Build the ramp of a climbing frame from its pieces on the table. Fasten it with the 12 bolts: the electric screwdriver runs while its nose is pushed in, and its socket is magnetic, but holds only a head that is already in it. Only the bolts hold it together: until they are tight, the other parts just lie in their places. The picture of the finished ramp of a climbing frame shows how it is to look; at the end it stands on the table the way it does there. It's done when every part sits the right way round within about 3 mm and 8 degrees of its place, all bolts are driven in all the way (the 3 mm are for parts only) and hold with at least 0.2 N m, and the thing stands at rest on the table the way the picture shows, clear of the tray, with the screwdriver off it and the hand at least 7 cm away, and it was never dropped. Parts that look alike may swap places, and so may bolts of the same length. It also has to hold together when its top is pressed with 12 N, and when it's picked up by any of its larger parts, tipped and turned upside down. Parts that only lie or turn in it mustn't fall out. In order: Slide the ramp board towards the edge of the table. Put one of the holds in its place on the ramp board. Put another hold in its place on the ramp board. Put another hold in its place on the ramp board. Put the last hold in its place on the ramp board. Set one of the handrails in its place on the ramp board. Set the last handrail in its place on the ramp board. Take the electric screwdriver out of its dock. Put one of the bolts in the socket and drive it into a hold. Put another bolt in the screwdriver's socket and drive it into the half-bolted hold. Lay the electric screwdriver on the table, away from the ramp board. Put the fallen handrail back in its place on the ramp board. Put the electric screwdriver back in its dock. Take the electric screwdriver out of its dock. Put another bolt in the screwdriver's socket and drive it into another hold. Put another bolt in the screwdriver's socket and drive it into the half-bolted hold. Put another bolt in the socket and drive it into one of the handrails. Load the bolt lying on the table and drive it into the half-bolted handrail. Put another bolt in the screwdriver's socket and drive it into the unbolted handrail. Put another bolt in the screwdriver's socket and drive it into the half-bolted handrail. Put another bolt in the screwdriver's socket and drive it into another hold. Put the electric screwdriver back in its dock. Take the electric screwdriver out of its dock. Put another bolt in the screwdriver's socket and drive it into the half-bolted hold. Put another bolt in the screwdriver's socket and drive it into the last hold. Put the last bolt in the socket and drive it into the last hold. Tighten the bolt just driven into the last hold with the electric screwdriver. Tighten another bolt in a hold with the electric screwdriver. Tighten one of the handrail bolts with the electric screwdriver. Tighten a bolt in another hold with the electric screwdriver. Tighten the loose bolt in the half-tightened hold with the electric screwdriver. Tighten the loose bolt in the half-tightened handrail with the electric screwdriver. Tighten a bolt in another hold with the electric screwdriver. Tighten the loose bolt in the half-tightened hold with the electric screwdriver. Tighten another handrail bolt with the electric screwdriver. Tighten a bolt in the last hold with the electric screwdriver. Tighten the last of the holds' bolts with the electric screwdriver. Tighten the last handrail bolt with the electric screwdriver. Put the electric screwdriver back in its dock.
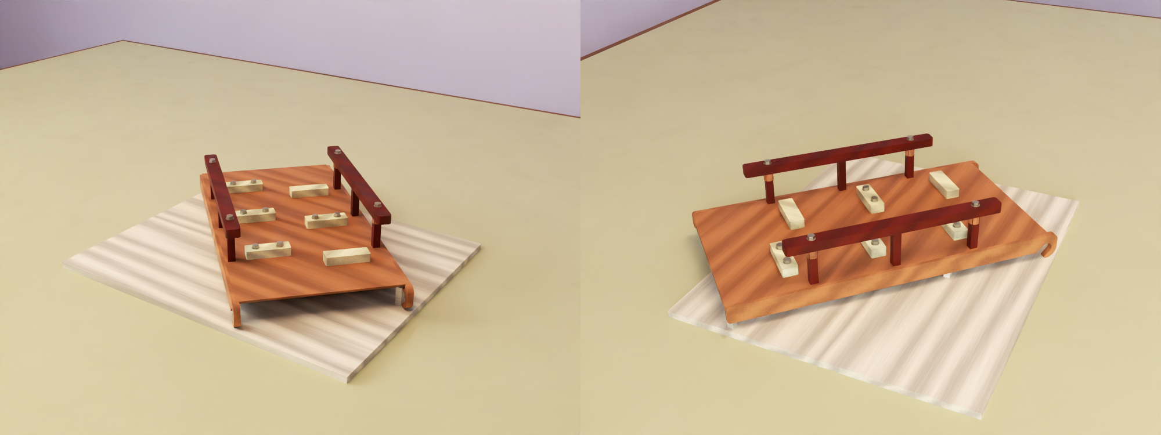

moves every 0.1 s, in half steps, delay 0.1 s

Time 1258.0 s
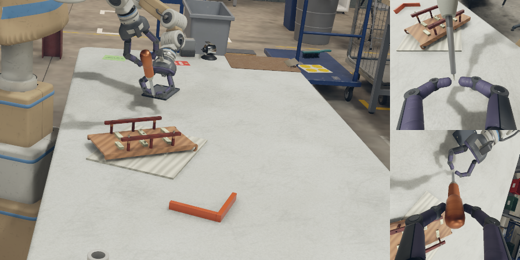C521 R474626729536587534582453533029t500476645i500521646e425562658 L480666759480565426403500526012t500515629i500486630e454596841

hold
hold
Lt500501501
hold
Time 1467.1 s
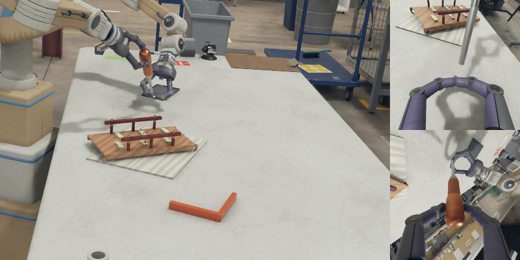C521 R473625729561552560484434574029t500476645i500521646e411576635 L480670763480565426402479508000t500507628i500494629e452598840

R492466471498500500500e490464480
R491454455494498501500
R490448439488496500500
R491450430480494502500 L496496501500500498500
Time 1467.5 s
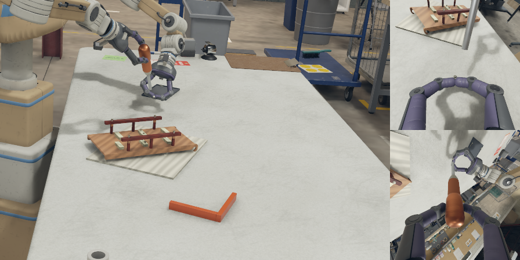C521 R472621725561553559484435574029t500476645i500521646e408569631 L480670763480565426402479508000t500507628i500494629e452597840

R492456428476492503500 L497496505501502496500
R493462432474492503500 L499496516504510487500
R495462432472492503500 L502496530508522476500
R494464434472492503500 L503494548513534463500
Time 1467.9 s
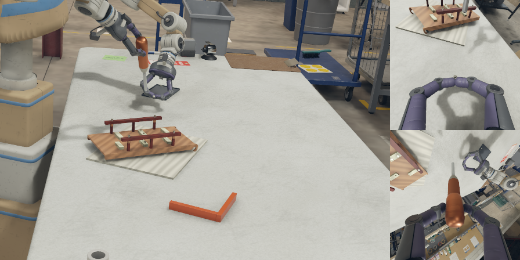C521 R471613711558561554481446582029t500476645i500521646e403557625 L480670764481566427402481509000t500507628i500494629e452597841

R494466434470490504500e483442497 L502492563517544452500
R494468434471490506500 L501492569519550450500
R498468433471492506500 L501492571519556450500
R498472435473492507500 L501494569520558455500
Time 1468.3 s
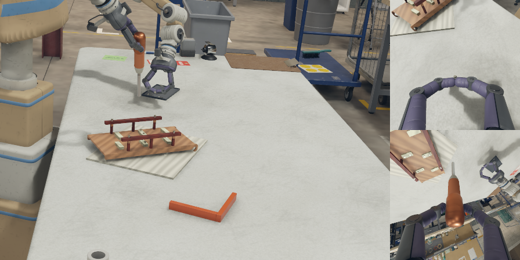C521 R469607698553572544476462590029t500476645i500521646e398546624 L482669775483577438406507534000t500507628i500494629e453590847

R498474435473490507500 L503496571522560457500
R498476437473490507500 L503496569523562461500
R497480440471490508500 L502496567524564465500
R496482446473492509500 L502494565525566469500
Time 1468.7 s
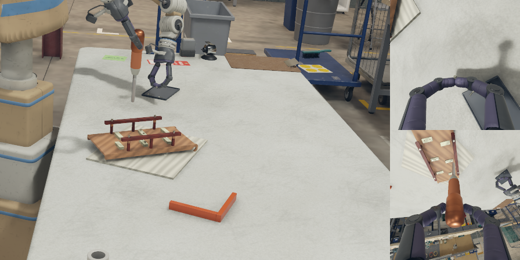C521 R469601682546583531471481594029t500476645i500521646e396539624 L483669791489590459439527575000t500507628i500494629e453583852

R495486452477494508500 L502494565525566471500
R495488464483496505500 L502494565528568474500e510468498
R496494478490496502500 L502496567528568478500
Re504490509 L504498564527566483500
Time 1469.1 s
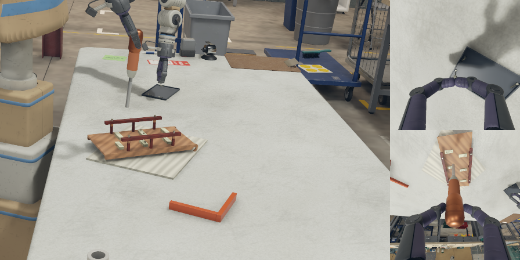C521 R469599672540590520467494594029t500476645i500521646e396534627 L484669806494598479486520597000t500507628i500494629e454577854

R497496496498500500500 L501506557524558487500
L500518541519542492500
L499532525513526495500
L498540511
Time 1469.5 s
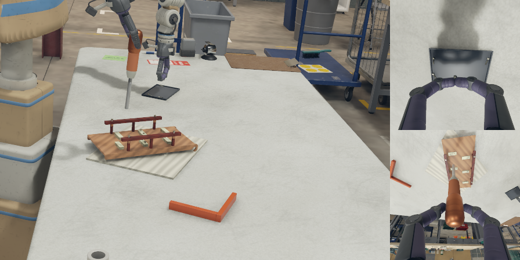C521 R468599671539590518466496594029t500476645i500521646e396533627 L486671818499600497527503596000t500507628i500494629e455574854

L498540502502504498500
L498534500
L498524500t500495498
L498514500
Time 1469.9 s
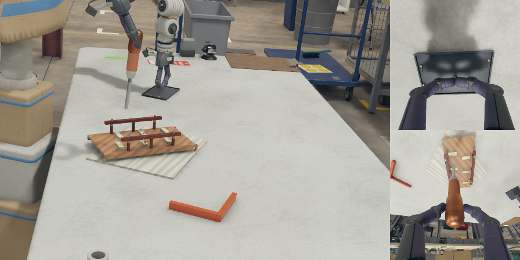C521 R469599671539590518466496594029t500476645i500521646e396533627 L486678819500600500533500595000t500507628i500494629e455578852

L498504498
Lt500498499i500506496
Lt500500499i500501500
Lt500502500i500498500
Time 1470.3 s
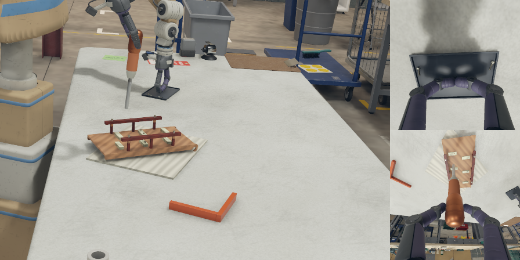C521 R469599671539590518466496594029t500476645i500521646e396533627 L486681819500600499532500595000t500507628i500494629e455580851

Lt500502500
Lt500502500
Lt500502501i500497501
Lt500503501i500496501
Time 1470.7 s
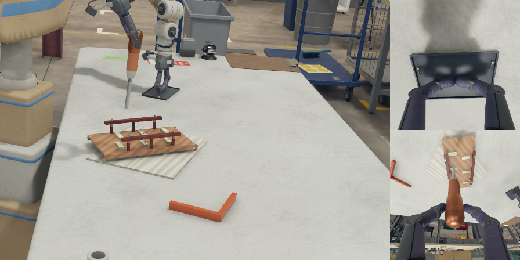C521 R469599671539590518466496594029t500476645i500521646e396533627 L486681819500600499532500595000t500509628i500493629e455579851

Lt500503501i500496501
Li500497501
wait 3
L498496500
L496490501
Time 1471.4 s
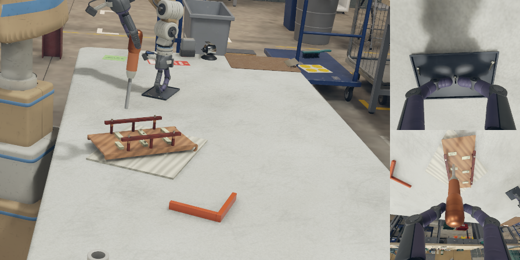C521 R469599671539590518466496594029t500476645i500521646e396533627 L486681819500600499532500595008t500513630i500488630e455579851

L496482501
L498476500
L498472500
L496470499
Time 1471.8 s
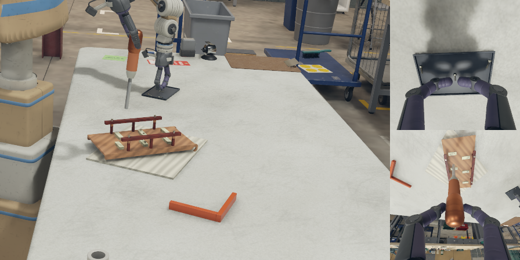C521 R469599671539590518466496594029t500476645i500521646e396533627 L486678819501600499532500595008t500513630i500488630e455578852

L496472499
L496480501
L498486500
hold
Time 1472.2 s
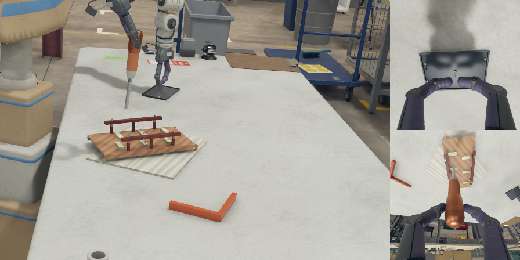C521 R469599671539590518466496594029t500476645i500521646e396533627 L485674819501600499532500595008t500513630i500488630e454576854

L498496500
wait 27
L500498498
L502500498
L502500498
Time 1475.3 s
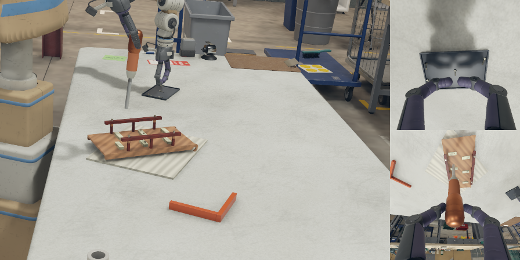C521 R469599671539590518466496594029t500476645i500521646e396533627 L486674819500600499532500595008t500513630i500488630e454575854

L502500500
L502498500
L500498500
hold
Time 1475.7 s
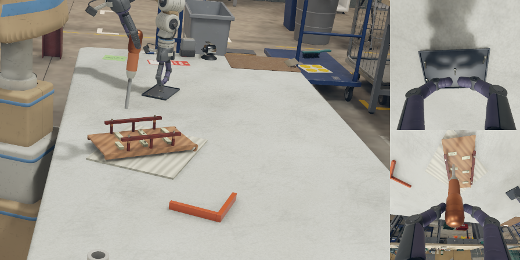C521 R469599671539590518466496594029t500476645i500521646e396533627 L487674819500600499532500595008t500513630i500488630e455576853

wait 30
L498500500
L498506500
L498514498
L498524498
L498530500
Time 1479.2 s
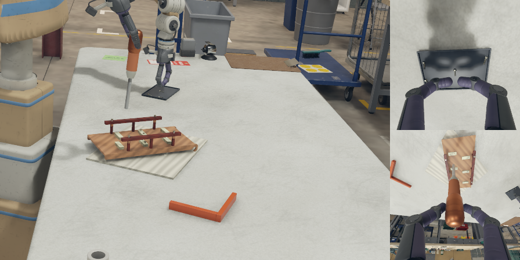C521 R469599671539590518466496594029t500476645i500521646e396533627 L487675819500600499532500595008t500513630i500488630e455577852

L498526500
L498516500
L498508500
L498502500t500499500i500501500
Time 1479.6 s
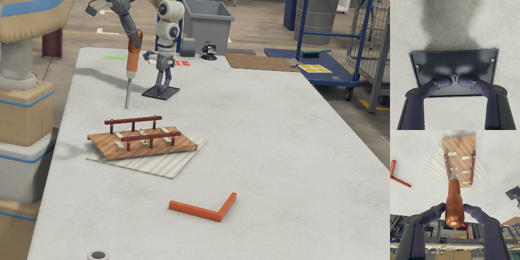C521 R469599671539590518466496594029t500476645i500521646e396533627 L487682819500600499532500595008t500513630i500488630e455580850

L498502500t500499501
Lt500499500i500501500
L498502500t500496498i500506497
L498504498t500493496i500511494
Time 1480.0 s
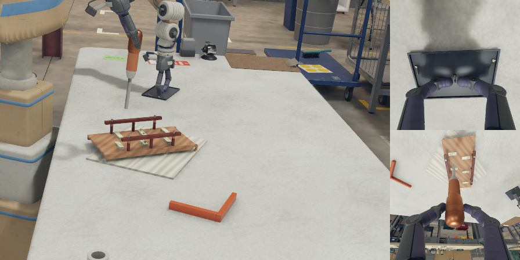C521 R468599671539590518466496594029t500476645i500521646e396533627 L487682819500600499532500595006t500511629i500489630e455580850

Lt500493497i500512494
Lt500494498
hold
L498502500i500510495
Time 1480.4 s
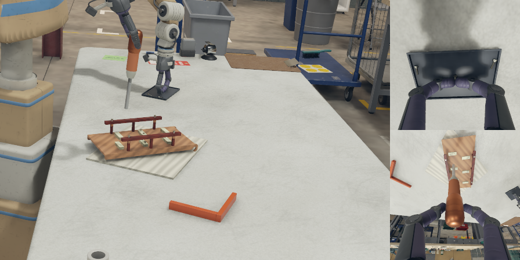C521 R468599671539590518466496594029t500476645i500521646e396533627 L487682819500600499532500595000t500508627i500493628e455581850

L498504500t500493497
hold
hold
hold
L496500501
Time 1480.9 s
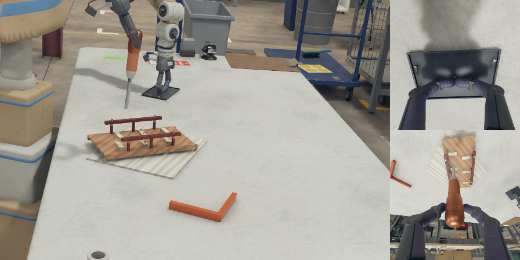C521 R468599671539590518466496594029t500476645i500521646e397533628 L487682819500600500532500595000t500508627i500493628e455581850

L496494499
R496496503 L496490501
R496496509504502499500 L496486501
R495498519507502497500 L496486501i500511493
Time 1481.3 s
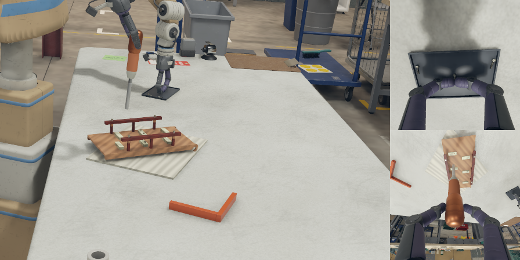C521 R469599671539590518466495594029t500476645i500521646e397533628 L487682819500600500532500595000t500507628i500493629e455580850

R498502531513504495500 L497482496500498500500
R500506543521508494500 L497472493500492500500
R500510555527508491500 L495464483500478502500e509482492
R497512562529508490500 L495464464501452504500
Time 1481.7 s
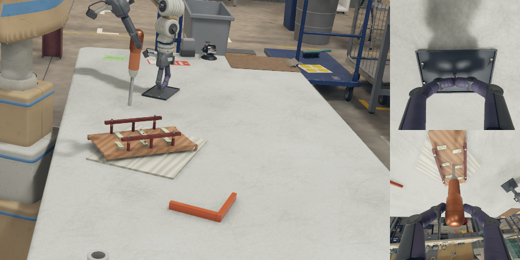C521 R469600677542587525469488594029t500476645i500521646e397536626 L486678818500600499530500595000t500507628i500494629e455579851

R496516566529510490500 L493468444500428508500t500495498i500509495
R498518564529510492500e509536496 L495476430497410519500t500497499i500505497
R498520565529510492500 L493484422493398528500t500499500i500503498e526508434
R498522565529510494500 L493488420488392535500i500504498
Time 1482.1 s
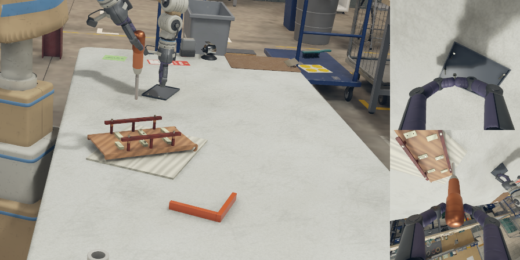C521 R470605692550577540475469592029t500476645i500521646e398543624 L485672806492600496476502597000t500507629i500494629e458578845

R499522567531508494500 L491490420480388536500t500498499
R499526567531508494500 L489492423475388537500t500497499i500505497
R499530567529508494500 L490494427470396534500i500506496e480538522
R502534573530508496500 L490494425465408531500t500496498i500507496
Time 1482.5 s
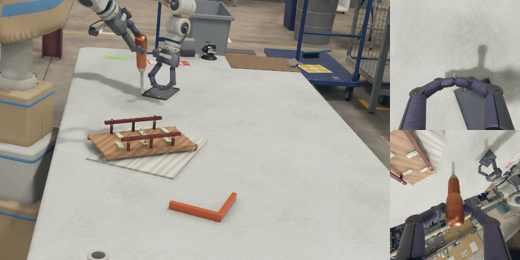C521 R470610706556565551479452585029t500476645i500521646e401552625 L483671789479593471415497552000t500507629i500494630e459582838

R502536575528508497500 L490494425460426526500i500508495
R503534569524506497500e526562528 L490494425460450524500t500495497i500509494
R501536559518506499500 L491498429459468522500i500510494
R503536546512504498500 L492498434465482517500t500494497
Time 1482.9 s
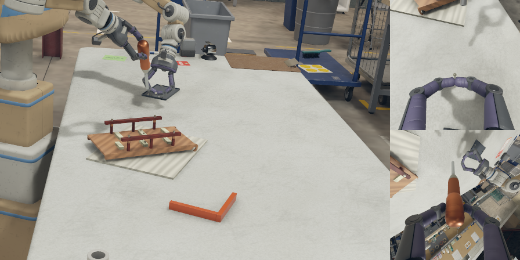C521 R472617721560555559483437576029t500476645i500521646e406566629 L482670772482578440402486510000t500506629i500494630e454591844

R503534536508500499500 L493498451472492511500t500494496i500511493
R503524526 L494496469483496505500t500493496i500512492
R501516516 L495496487492498501500t500494497i500510494
R498506509 Lt500497498i500506496
